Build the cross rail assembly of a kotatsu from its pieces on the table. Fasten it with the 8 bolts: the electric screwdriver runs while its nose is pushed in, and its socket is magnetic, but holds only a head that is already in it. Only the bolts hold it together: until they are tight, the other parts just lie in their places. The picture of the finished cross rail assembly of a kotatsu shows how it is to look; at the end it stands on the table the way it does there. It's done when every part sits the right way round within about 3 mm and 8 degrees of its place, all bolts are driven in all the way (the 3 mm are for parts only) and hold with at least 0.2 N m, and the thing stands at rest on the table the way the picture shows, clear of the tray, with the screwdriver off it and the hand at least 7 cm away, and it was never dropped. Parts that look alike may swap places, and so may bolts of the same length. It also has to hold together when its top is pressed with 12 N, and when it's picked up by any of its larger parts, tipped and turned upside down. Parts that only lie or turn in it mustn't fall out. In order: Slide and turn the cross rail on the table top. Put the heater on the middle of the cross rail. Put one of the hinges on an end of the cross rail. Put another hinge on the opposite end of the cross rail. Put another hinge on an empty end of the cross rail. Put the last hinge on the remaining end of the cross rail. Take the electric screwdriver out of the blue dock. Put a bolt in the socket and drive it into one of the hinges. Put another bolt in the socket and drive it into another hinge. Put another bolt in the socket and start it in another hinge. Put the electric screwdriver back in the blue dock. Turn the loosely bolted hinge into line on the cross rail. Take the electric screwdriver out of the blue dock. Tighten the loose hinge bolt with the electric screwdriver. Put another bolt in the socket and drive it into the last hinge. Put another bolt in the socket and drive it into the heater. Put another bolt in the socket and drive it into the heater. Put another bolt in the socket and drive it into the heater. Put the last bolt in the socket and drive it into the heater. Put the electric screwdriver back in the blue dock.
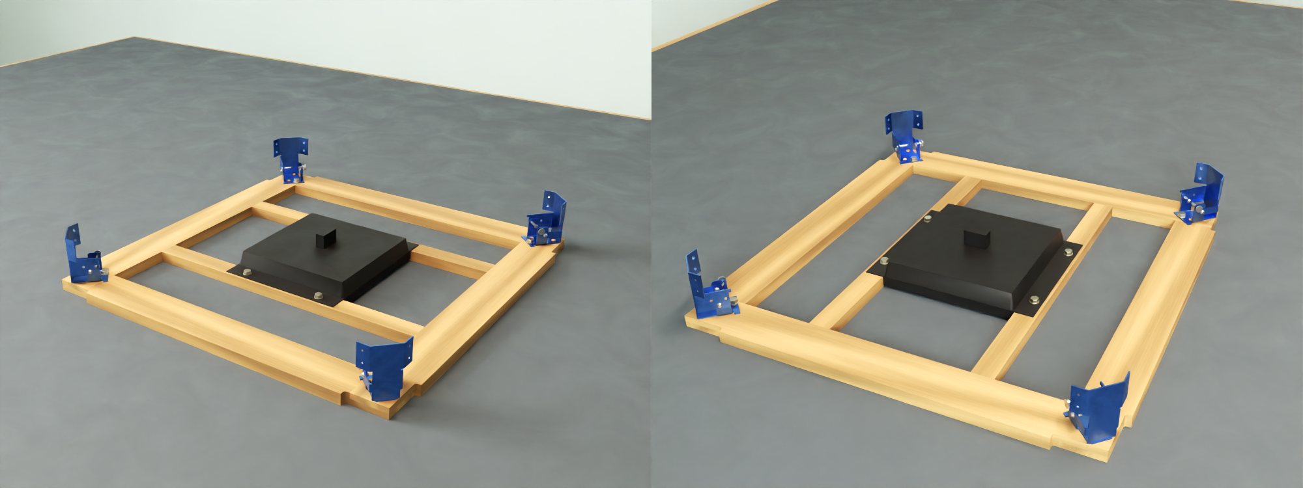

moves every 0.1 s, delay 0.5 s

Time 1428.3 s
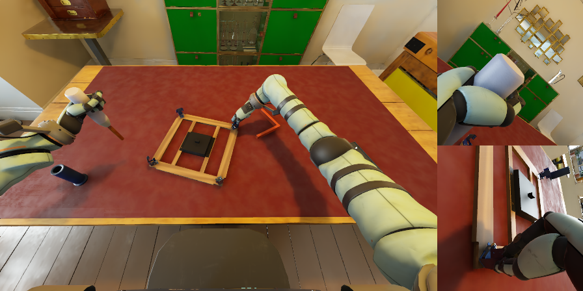C557 R520620364483593533414503448000t513534605i518542605m504543605e569581297 L425562326593498536536504407000t529445586i517469558m504469557e364565220 E500546

R500494498501503499500t501509497
R500509498 Li502493488
R501516498t501503499i500498499m500499500
R501515499
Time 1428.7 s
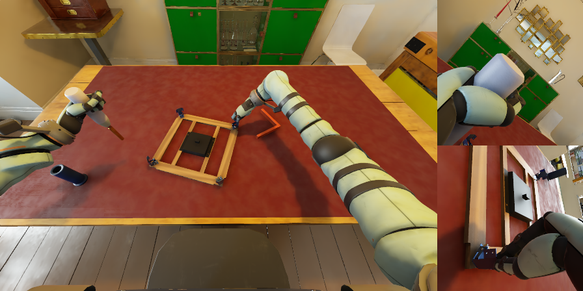C557 R520613364483593533414503449000t513538604i518541605m504541604e572579298 L425562326593498536536504407000t529445586i517469558m505469557e364565220 E500546

R501509499501500500500t501502499
Rt502514495i499491496m501496498
R502503499
Ri500493497
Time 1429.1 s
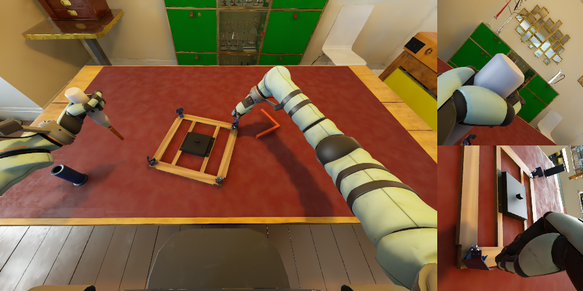C557 R519614364485593535413504451000t512539604i517541605m503541605e572581297 L424562326593498536536504407000t529445585i517469558m505469557e364565220 E500546

Rt503512496i501495498 Lt498496497
Rt504511496i501496498 Lt498495497i500494489
R501498499500500500500 Li500493487m500492488
Lt499495497m500492491
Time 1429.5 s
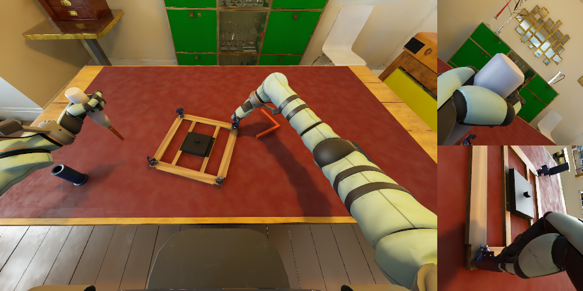C557 R519617364485592535413505451000t511538604i516539604m503542605e572582297 L425562326593498536536504407000t529445585i517469558m505469557e364565221 E500546

R501498499t502499500i500504502m500499500
Rt502499500 Lm500491490
Rt501493502i500507503m500501501 Lt500494497
hold
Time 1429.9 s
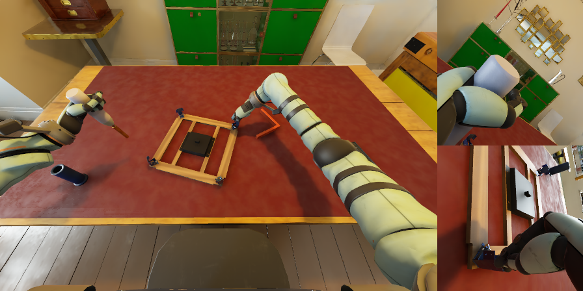C557 R519617364485592535413505451000t511543603i517534602m504540605e572581297 L424562326593498536536504407000t529447586i517469557m505469556e364565220 E500546

hold
Rt502495502i501506502 L501498499t499494496
Rt503507498i500496498m500497498
Rt502499500i500501500m500500499
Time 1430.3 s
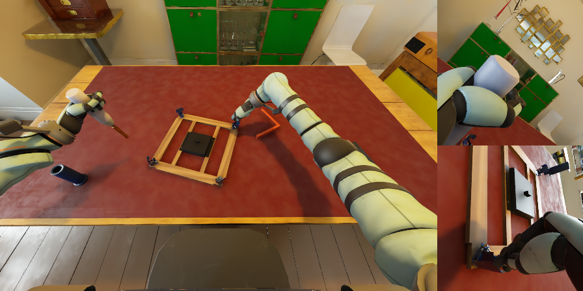C557 R519617364485592535413505451000t511544602i517535603m504541605e572581296 L425562326593498536536504407000t529446586i517469557m505469556e364565220 E500546

Rt503509497i499494498m500497498 Lt499493495
hold
Rt502503499i499497499m500499500
Rt502498500i499500500m500500501
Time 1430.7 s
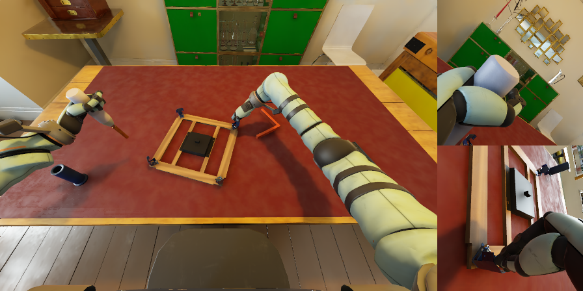C557 R519617364485592535413505451000t511541603i518539604m504541605e572581296 L424562326593498536536504407000t529446586i517469557m505469556e364565220 E500546

Rt501494502i500503501m500501501
Rt502497501i500501500m500501500
Lt499493495
Rt502498500
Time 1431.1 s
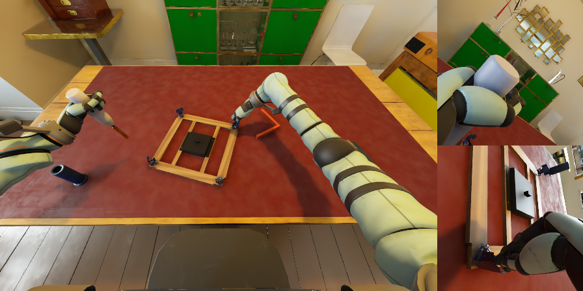C557 R519617364485592535413505451000t511543603i518539604m504540604e572581296 L424562326593498536536504407000t529446586i517469557m505469556e364565220 E500546

Rt502499500i500501500
Rt502500500i500501500m500500501
Rt502502500i500499500m500499500
Rt503512496i499493497m500496498
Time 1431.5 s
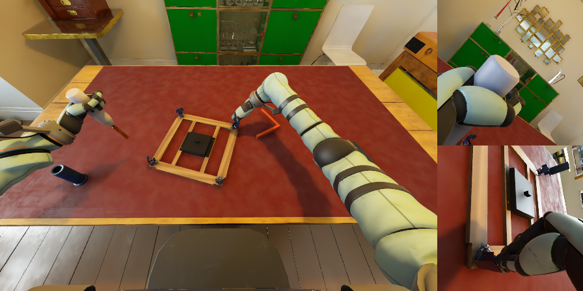C557 R519617364485592535413505451000t511541603i517539605m504540605e572581296 L424562326593498536536504407000t529446586i517469557m505469556e364565220 E500546

hold
R501496499t503507498i500496498m500500499
R501492498t502492502i501509502m499511502 Lt499493495
R501485498t502478502i501520502m500518502
R501477497t502473501i501523501m500520501 Lm500492490
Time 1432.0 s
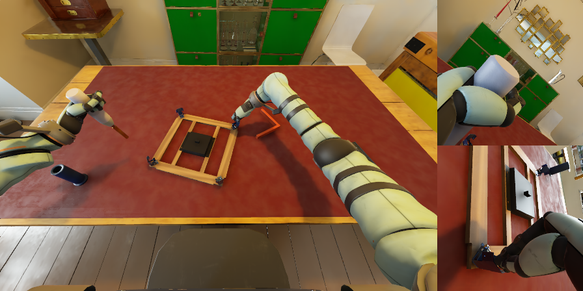C557 R519617364485592535413505451000t511541603i517539604m503540605e572581296 L424562326593498536536504407000t529445586i517469557m505469556e364565220 E500546

R501478498i500517500m501512499
R501484499t500486499i500511499m501510499 Lm500491492
R501490499
Rt500497500 Lt499496497
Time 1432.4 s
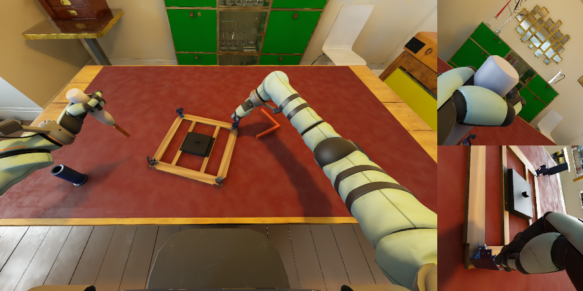C557 R519614364485592535413505451000t511538604i518544605m503548606e573580297 L424562326593498536536504407000t529444584i517468557m505469554e364565220 E500546

hold
hold
Lt498496498m500490493
Lt498497498
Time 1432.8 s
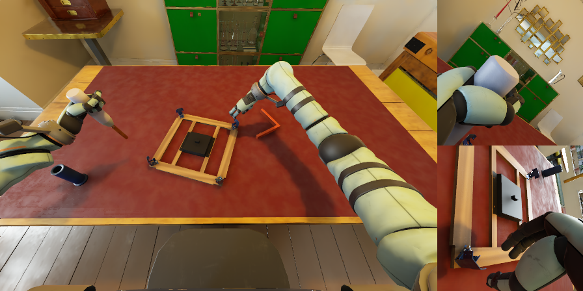C557 R519607363486592535413505451035t513515604i518563605m504563605e574578298 L424562326593498536536504407000t529444584i517468557m504469554e364565220 E500546

hold
Lm501490493
Lt499497498m501490494
hold
hold
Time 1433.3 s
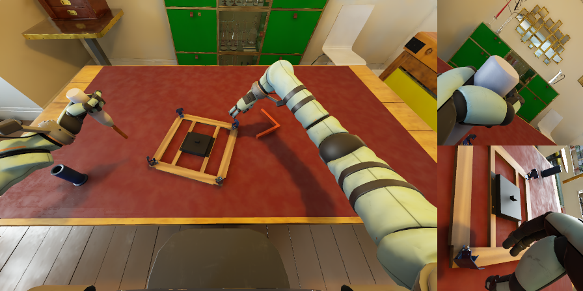C557 R519607363485592535413505451038t513514604i518564605m504564605e574578298 L424562326593498536536504407000t529444585i517468557m504469554e364565220 E500546

hold
hold
Lt499498499
hold
hold
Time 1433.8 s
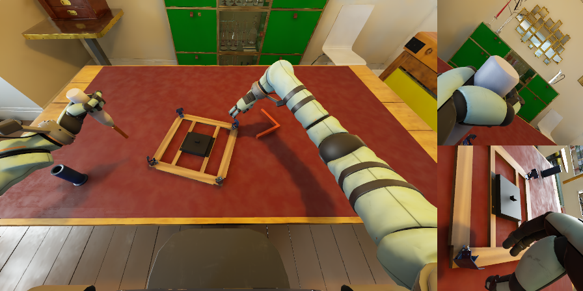C557 R519607363485592535413505451038t513514604i518564605m504564605e574578298 L424562326593498536536504407000t529445585i517468557m505469555e364565220 E500546

Lm500490494
hold
hold
hold
hold
Li501494490
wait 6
Lt500498498m501490494
Li502494490
hold
hold
Lt499498499
hold
hold
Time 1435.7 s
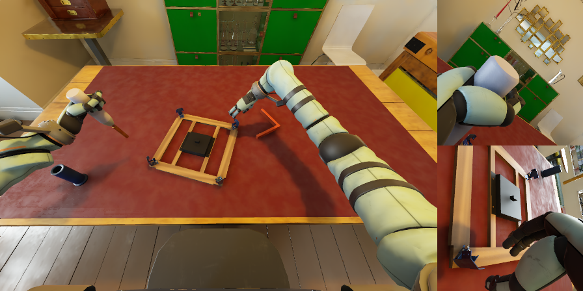C557 R519607363485592535413505451038t513514604i518564605m504564605e574578298 L424562326593498536536504407000t529445585i517468557m505469555e364565220 E500546

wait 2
Li501493490
Lt498498499
Lm500490495
hold
Li501494490
hold
Lm500490494
Lt499498499
hold
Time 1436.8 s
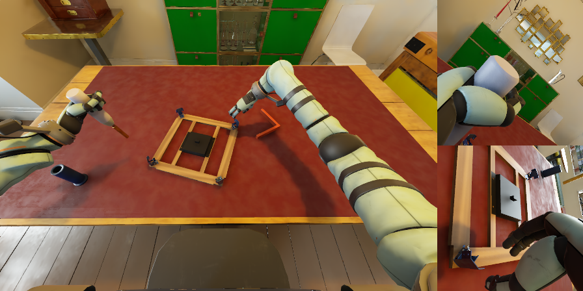C557 R519607363485592535413505451038t513514604i518564605m504564605e574578298 L424562326593498536536504407000t529445585i517468557m505468555e364565220 E500546

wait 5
Li500494490
hold
Lt500498499
hold
Li501494490
hold
hold
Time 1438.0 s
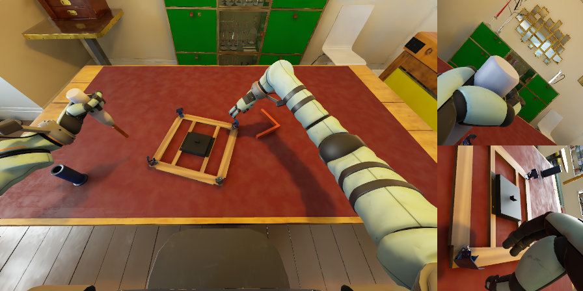C557 R519607363485592535413505451038t513514604i518564605m504564605e574578298 L424562326593498536536504407000t528445586i516468557m504468555e364565220 E500546

Li502494490
hold
hold
hold
hold
Lt499497498
Lm501490494
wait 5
